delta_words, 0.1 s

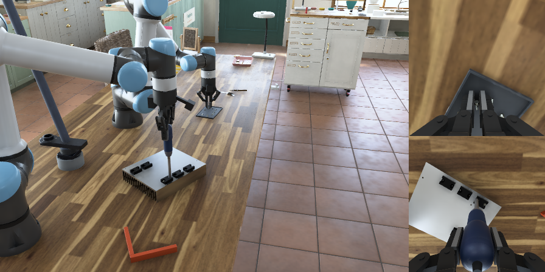R -123 543 1095, 0 100 -2, -22 -2 -97, 34. L 23 752 1841, 1 100 -4, 99 -1 11, 6. Camera 781, 0 46 89, 100 0 0

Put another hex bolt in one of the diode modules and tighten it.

R left 1 down 3 tipaway 0 close 10 L down 1 close 2
